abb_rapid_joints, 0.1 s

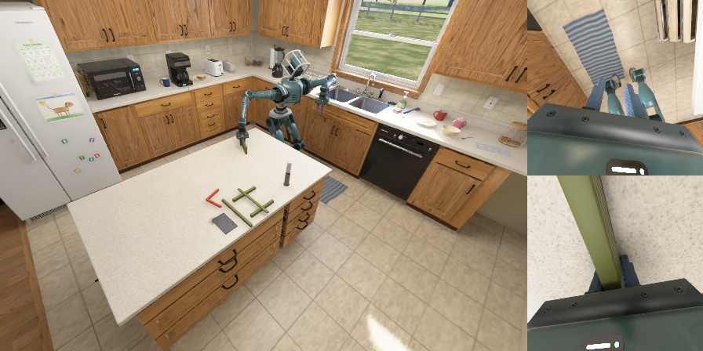R joints 73 115 -115 74 112 -54 -23, 79 -720 16, 0 0 -100, -47 -88 0, 23. L joints 114 9 -98 86 114 -88 40, 429 -30 282, 0 0 -100, -57 -82 0, 34. Torso joints 353. Base. Camera 1525 -1949 1183, -53 57 -63, 71 71 4
T_ROB_R: MoveAbsJ [72.8,115.3,-115.3,73.9,111.8,-53.9,-22.5], vmax, fine, tool0;
T_ROB_R: g_MoveTo 23.1;
T_ROB_L: MoveAbsJ [114.5,8.5,-98.2,85.6,114.2,-87.5,39.8], vmax, fine, tool0;
T_ROB_L: g_MoveTo 34.2;
Set_torso [353.0];
Set_base [0.0,0.0,0.0];

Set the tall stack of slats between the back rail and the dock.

T_ROB_R: g_MoveTo 0.4;
